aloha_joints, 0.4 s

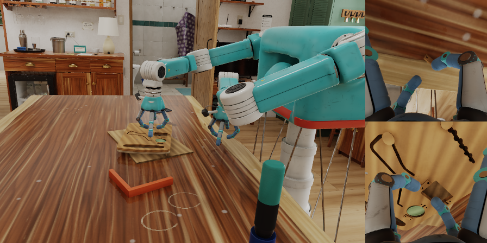R joints 74 18 -63 58 -109 88 58, 548 -68 811, 0 0 -100, -99 10 0, 26, tips 0 -20 111, 96 0 109, 0 20 111, -94 0 111. L joints 67 8 -76 102 -116 94 78, 284 -46 784, -1 0 -100, 90 -43 -1, 26, tips 0 19 111, 96 0 109, 0 -20 111, -96 0 109. Torso joints 401. Base. Camera 577 951 1166, -13 -94 -30, -99 12 5
[1.174, 0.148, -1.332, 1.782, -2.025, 1.646, 1.364, 0.20, 0.000, 0.019, 0.111, 0.096, 0.000, 0.109, 0.000, -0.020, 0.111, -0.096, 0.000, 0.109, 1.296, 0.307, -1.099, 1.013, -1.905, 1.542, 1.008, 0.21, 0.000, -0.020, 0.111, 0.096, 0.000, 0.109, 0.000, 0.020, 0.111, -0.094, 0.000, 0.111, 0.401, 0.000, 0.000, 0.000]

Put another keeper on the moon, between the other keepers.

[1.149, 0.148, -1.363, 1.768, -2.056, 1.617, 1.358, 0.20, 0.000, 0.020, 0.111, 0.095, 0.000, 0.109, 0.000, -0.020, 0.111, -0.096, 0.000, 0.109, 1.296, 0.307, -1.099, 1.013, -1.905, 1.542, 1.008, 0.21, 0.000, -0.020, 0.111, 0.096, 0.000, 0.109, 0.000, 0.020, 0.111, -0.097, 0.000, 0.108, 0.401, 0.000, 0.000, 0.000]
